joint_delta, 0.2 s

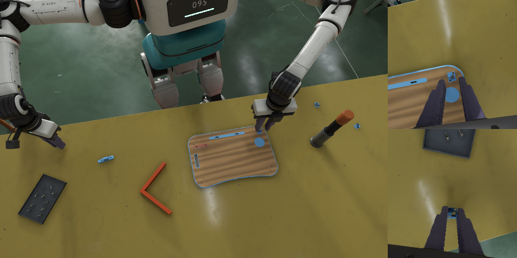R joints 82 109 -93 102 -90 79 32, 262 -599 45, 1 -1 -100, -62 -78 0, 18. L joints 102 26 -113 91 -79 73 45, 488 117 57, 0 0 -100, 27 96 0, 27. Torso joints 286. Base. Camera 764 -274 871, -40 17 -90, 38 92 0

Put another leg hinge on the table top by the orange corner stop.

R501482527519505527524497 L499500500499500500500500 B500500500
